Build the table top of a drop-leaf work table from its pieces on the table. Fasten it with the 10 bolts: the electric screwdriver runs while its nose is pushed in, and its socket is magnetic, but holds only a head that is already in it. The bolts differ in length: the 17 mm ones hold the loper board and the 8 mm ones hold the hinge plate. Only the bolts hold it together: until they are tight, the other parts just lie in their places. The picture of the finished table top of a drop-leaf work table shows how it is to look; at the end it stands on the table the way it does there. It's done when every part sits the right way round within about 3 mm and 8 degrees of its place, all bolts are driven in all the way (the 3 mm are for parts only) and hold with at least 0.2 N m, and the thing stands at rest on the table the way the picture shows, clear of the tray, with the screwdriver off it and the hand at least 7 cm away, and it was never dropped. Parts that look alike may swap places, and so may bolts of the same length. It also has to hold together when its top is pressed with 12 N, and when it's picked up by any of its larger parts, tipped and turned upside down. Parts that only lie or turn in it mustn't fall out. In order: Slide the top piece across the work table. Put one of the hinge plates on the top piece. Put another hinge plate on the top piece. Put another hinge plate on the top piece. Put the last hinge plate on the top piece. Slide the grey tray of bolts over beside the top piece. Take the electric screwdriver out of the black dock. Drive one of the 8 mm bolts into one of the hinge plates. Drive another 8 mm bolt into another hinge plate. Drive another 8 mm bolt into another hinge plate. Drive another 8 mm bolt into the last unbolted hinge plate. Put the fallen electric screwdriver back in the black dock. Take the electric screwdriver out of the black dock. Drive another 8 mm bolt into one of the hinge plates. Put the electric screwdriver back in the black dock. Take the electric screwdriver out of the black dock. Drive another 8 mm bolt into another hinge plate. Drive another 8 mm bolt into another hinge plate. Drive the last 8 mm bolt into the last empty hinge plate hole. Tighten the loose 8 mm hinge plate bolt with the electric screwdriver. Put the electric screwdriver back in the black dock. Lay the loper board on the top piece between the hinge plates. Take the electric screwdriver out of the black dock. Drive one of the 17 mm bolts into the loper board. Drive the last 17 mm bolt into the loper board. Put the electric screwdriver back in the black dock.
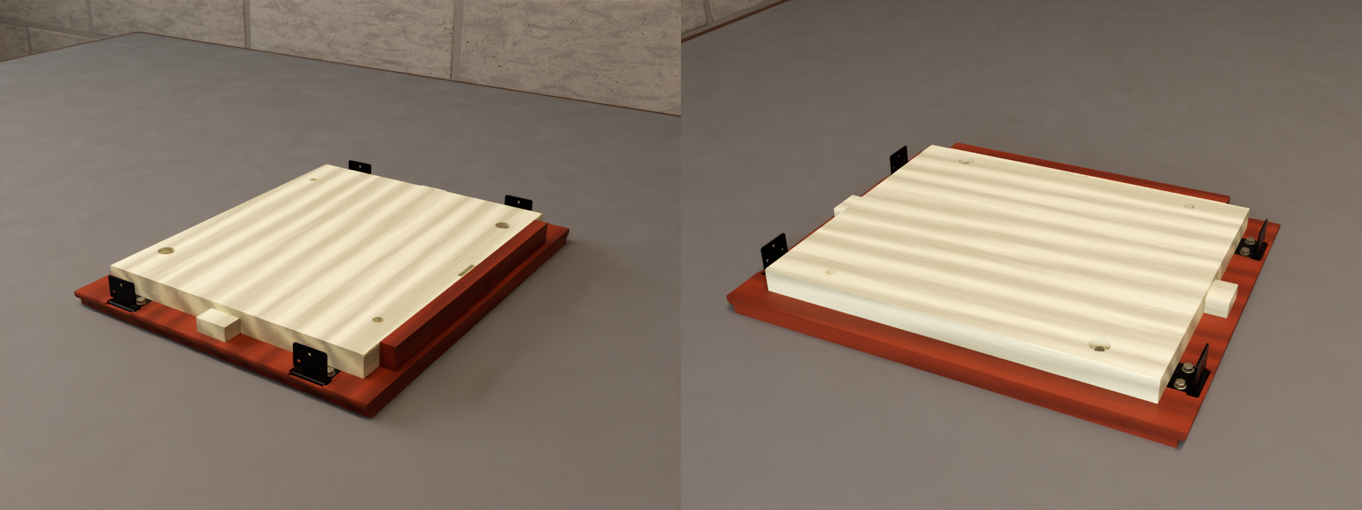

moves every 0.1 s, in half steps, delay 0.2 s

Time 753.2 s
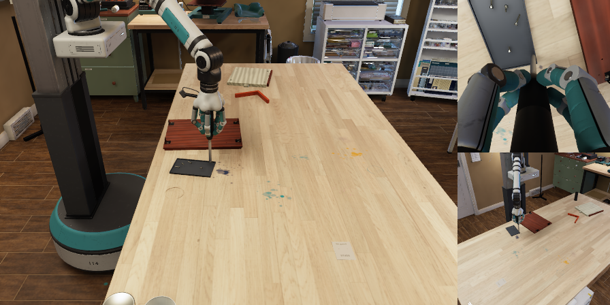C531 R482654538497600502597503524026t500480647i518494646m512517646r487518647l479494646e417537592

Rt498526484
Rt498526484
Rt498526484
Rt498526484
R497494503t498526484i467511475
R491486502500506494500t498526484
R484480500501516489500t498526484
R472482498504532480500t498526484
R460488497509544474500t498526484
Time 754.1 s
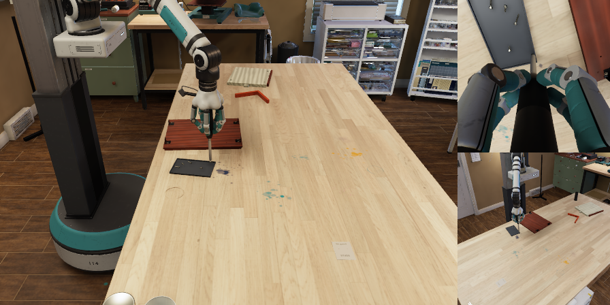C531 R481653538500600503598500521026t500480647i518494646m512517646r487518647l479494646e416535592

R454496495512550471500t498526484
R451502495513552470500t498526484
R451506495518552469500t498526484
R454508495521550469500t498526484
R455512494525548470500t498526484
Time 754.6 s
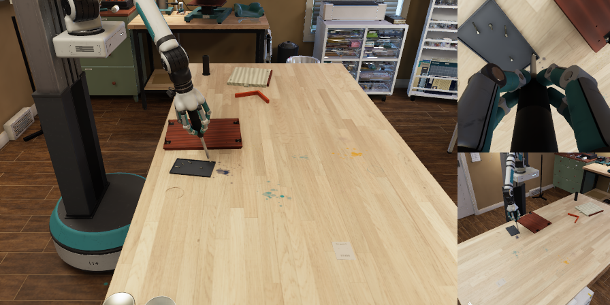C531 R471652537527596506594475477026t500480647i518494646m512517646r487518647l479494646e405523589

R456516496529548469500t498526484
R456518496532548470500t498526484
R459518496533546471500t498526484r527470469
R462520496536542471500t498526484
R462524496540540470500t498526484
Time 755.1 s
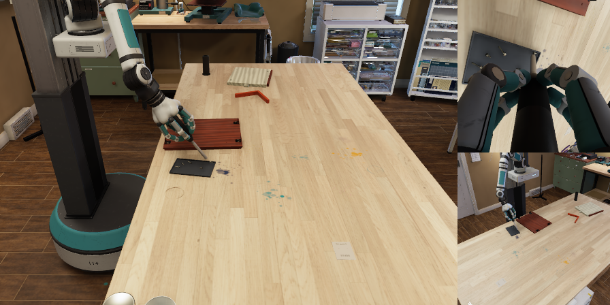C531 R460657536556582511564466431026t500480647i518494646m512517646r487518647l479494646e394523581

R462526496543538470500t498526484
R464526495544536472500t498526484
R465530496544532472500t498526484
R468534496546528471500t498526483
R470538497543522470500t498526484
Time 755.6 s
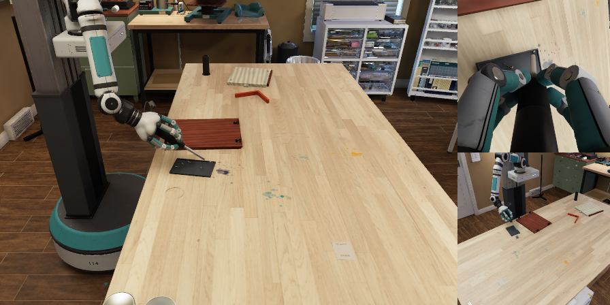C531 R451663534580559514526488404026t500480647i518494646m512517646r487518647l479494646e385534570

R475538495534516473500t498526484
R482534497523510477500t498526484
R490528501512504484500t498525484
R494514502503502492500t498525484
R497502503t498525484
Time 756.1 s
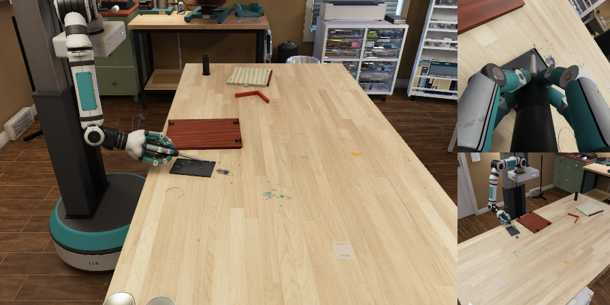C531 R446673533593533515511515402026t500481647i518494646m512517646r487518647l479494646e377556561

Rt498525484
R500498503500500500500t498525484
Rt498525484m475471469
R498498501t498525484
Rt498525484
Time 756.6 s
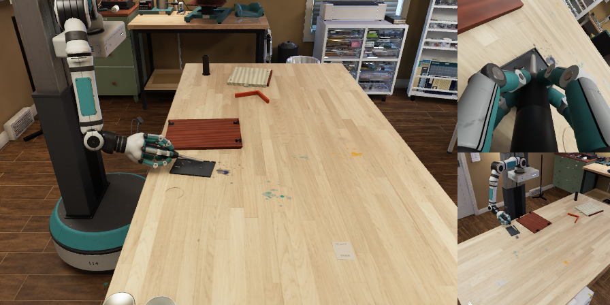C531 R445674533594531515511516402026t500480647i518494646m512517646r487518647l479494646e376561560

Rt498525484m475471470
Rt498525484
Rt498525484
Rt498525484
Rt498525484
Rt498525484
Rt498525484
Rt498525484i467512476
Rt498525484
Rt498525484
Rt498525484
Rt498525484
Rt498525484
Rt498525484
R504500505t498525484
R511504506t498525484
R512504508t498525484
R512502508t498525484
R512500508t498525484
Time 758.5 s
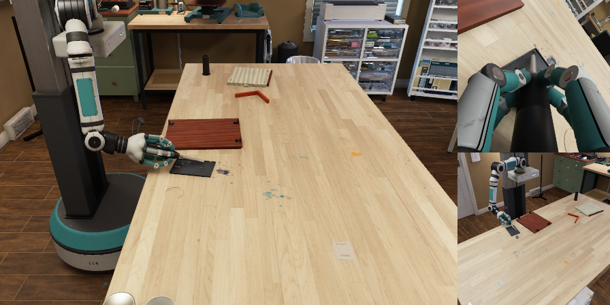C531 R447675533594531515511516402026t500480647i518494647m512517646r487518647l479494646e377561560

R512500508t498525484
R510498505500498503500t498525484
R508498503t498525484
R508498503t498525484
R508498503500500500500t498525484
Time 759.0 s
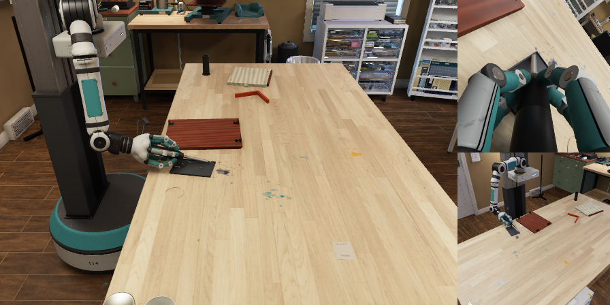C531 R450676535594531515511516402026t500481647i518494647m512517646r487518647l479494646e380562561

R508496501t498525484
R508496501t498525484r527469469
R508496501t498525484i468512475
R507498502t498525484
R506498500t498525485
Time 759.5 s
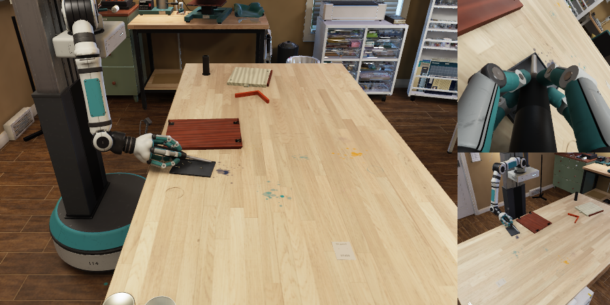C531 R452676534594531515510515402026t500481647i518494647m512517646r487519647l479494646e381562561

R504498502503500500500t498525485
R505498503522506504500t498525485
R505498503545514506500t498525485
R505498503556520507500t498525485
R503498503559522510500t498525485
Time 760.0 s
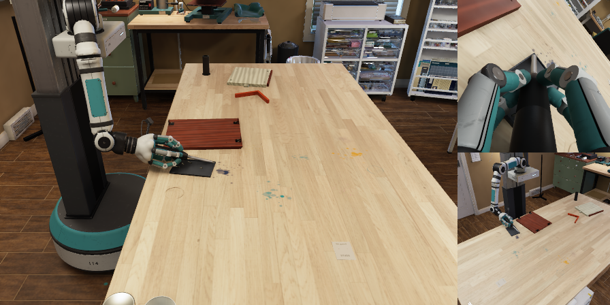C531 R454676534594531515508522403026t500481647i518494646m512517646r487518647l479494646e382563562

R504498502559522510500t498525485
R505498503560520508500t498525485l537512471
R505498503560520508500t498525485
R504498502560522508500t498525485
R503498503558522508500t498525485r526469469
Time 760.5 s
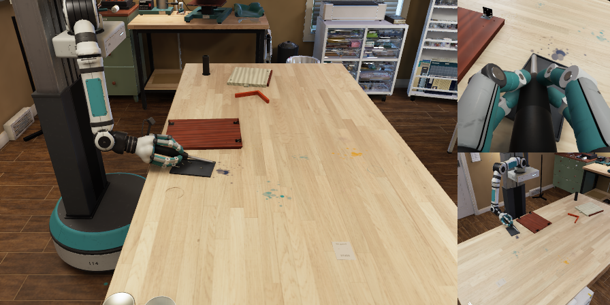C531 R454676534594531513487569429026t500481647i518494646m512517646r487519647l480494646e382562562

R503498503558520508500t498525485
R503498503560520508500t498525484i468513476
R503498503560522508500t498525484
R503500503559522510500t498525485
R503500503559520510500t498525485
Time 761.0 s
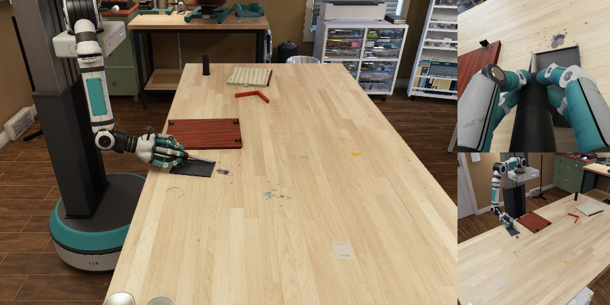C531 R454676534595531511472594479026t500481647i518494647m513517646r487519647l480494646e382562562

R504500502560520508500t498525484
R503500503560520508500t498525484
R504498505559520510500t498525485
R504498505559520510500t498525485
R504498505560520508500t498525485
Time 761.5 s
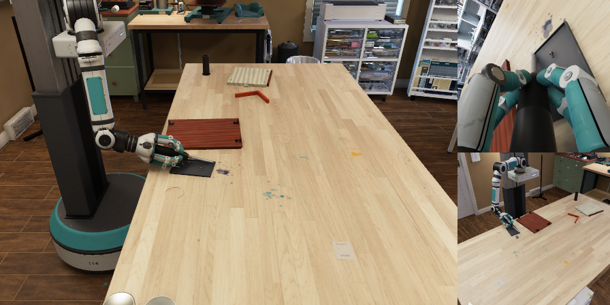C531 R454676533594532509467587537026t500481647i518494647m512517646r487518647l480494646e383561562

R503500503560522508500t498525485
R504500505559522510500t498525485
R504500505556520509500t498525485
R503498503536512505500t498525485
R503498503515504502500t498525485
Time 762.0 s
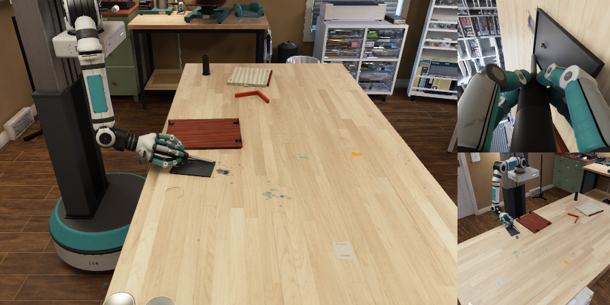C531 R454676533593535508474550583026t500481647i518494647m512517646r487518647l480494646e383559562

Rt498525485
Rt498525485
Rt498525485
Rt498525485
R503496503t498525485
R497490500t498525485
R495482497494496502500t498525485
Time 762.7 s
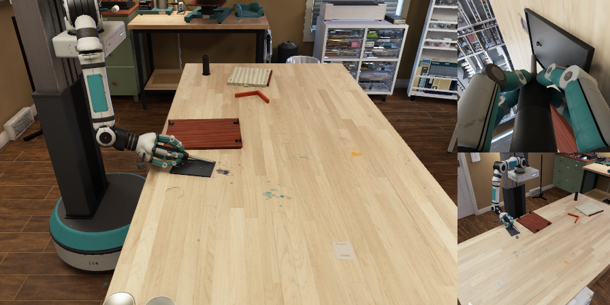C531 R454676533593536508478535591026t500481647i518494647m512517646r487518647l480494646e383559562

R496474495485492508500t498525485
R500466497472488514500t498525485
R507458499460480519500t498525485
R511456501453474525500t498525485
R515456502450470528500t498525485
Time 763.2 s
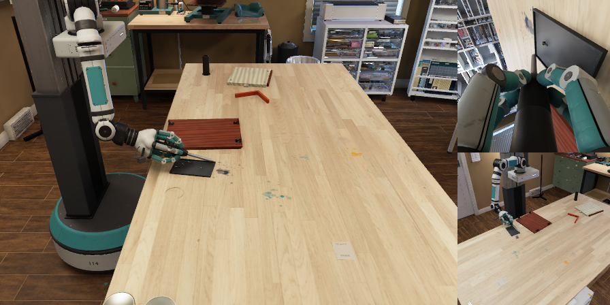C531 R454672532590542509471543585026t500481647i518495647m512517646r487518647l480494646e383551564

R518458505450466528500t498525485
R521460506451464526500t498525485
R521462506454462527500t498525485
R524464506456458528500t498525485
R527466506458456528500t498525485
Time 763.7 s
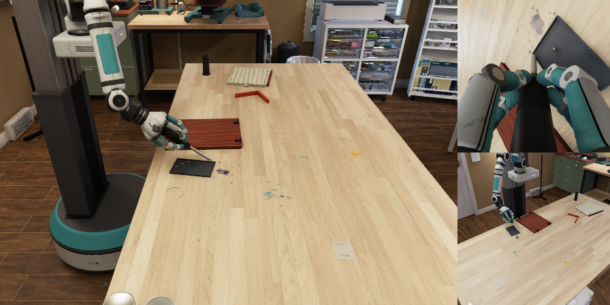C531 R458662533575566508438564546026t500481647i518495647m512517646r487518647l480494646e389532573

R528468508463454527500t498525485
R529470506466452527500t498525485
R531474508468452530500t498525485l536513471
R532476509471450531500t498525485
R532478509474446528500t498525485
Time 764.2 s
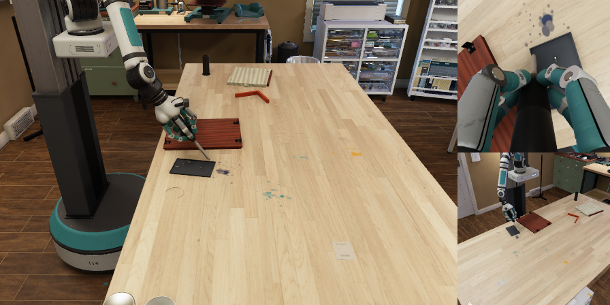C531 R464655534554584506416554497026t500481647i518495647m512517646r487518647l480494646e396522583

R532480509477446528500t498524485
R532484509481446530500t498525485i468512476m474472470
R529488509484446530500t498525485
R528490508487450527500t498525485
R522492507491458524500t498524485
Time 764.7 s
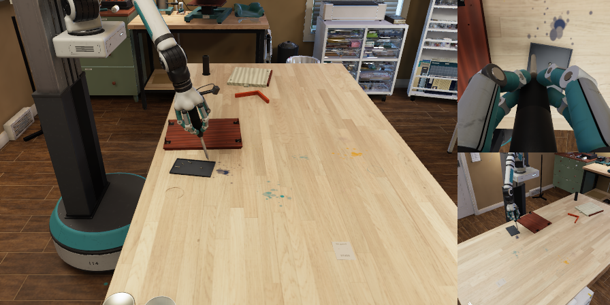C531 R474650536524597504423521440026t500481647i518495647m512517646r487518647l480494646e405523590

R515492505496470517500t498525485
R508494503498482510500t498525485
R503496503498492504500t498525485
Rt498524485
Rt498524485
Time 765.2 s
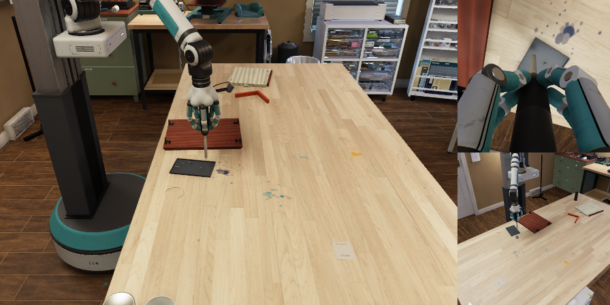C531 R479649537504600501445504417026t500481647i518495647m512517646r487518647l480494646e413530592

Rt498525485r527469469
Rt498525485
Rt498525485
Rt498524485
Rt498524485
Rt498524485
Rt498525485
Rt498525485
Rt498524485
Rt498524485
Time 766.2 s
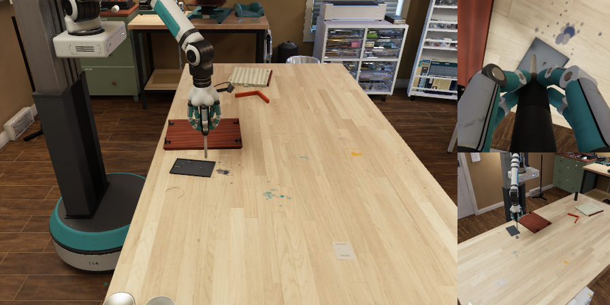C531 R479649537503600501446503416026t500481647i518495647m512517646r487518647l480494646e413530592

Rt498524485
Rt498524485
Rt498524485
Rt498524484m474471469
Rt498524484
Rt498524484
Rt498524485
Rt498524485
Rt498524485
Rt498524485
Rt498524485
Rt498524485
R501482510500496500500t498524485l536514471
R506468522500492500500t498524485
R514460543500476500500t498524485
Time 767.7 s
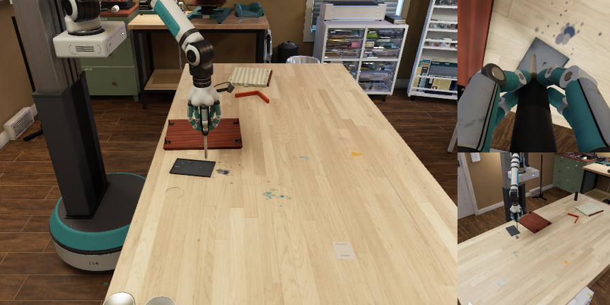C531 R479649537503600501446503416026t500481647i518495647m512517646r487518647l480494646e413530592

R520462565498456501500t498524485r528469468
R523470572497442500500t498524485
R523484572498436501500t498524485
R524494570498434501500t498524485
R522496568500434500500t498524485
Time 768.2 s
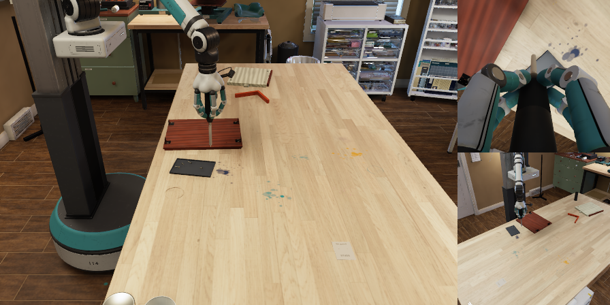C531 R483642547503600501469502405026t500481647i518495647m512517646r487518647l480494646e413522600

R521496567500434500500t498524485
R521496567500434503500t498524485
R522494565500434503500t498524485
R522494565500434500500t498524485
R522496565500434500500t498524485
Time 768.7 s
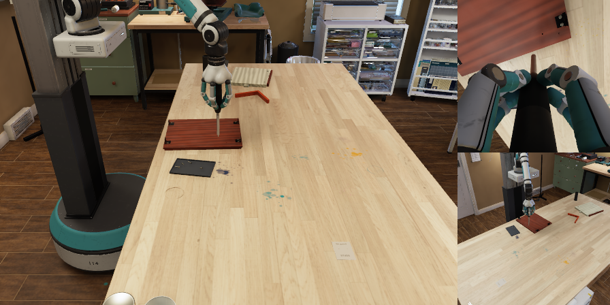C531 R490641568501600501536501407026t500481647i518495647m512517646r487518647l480494646e417519609

R520498565501434502500t498524485
R521496564501434502500t498524485
R523496562501436502500t498524485
R523496562501436502500t498524485
R520498562501434502500t498524485
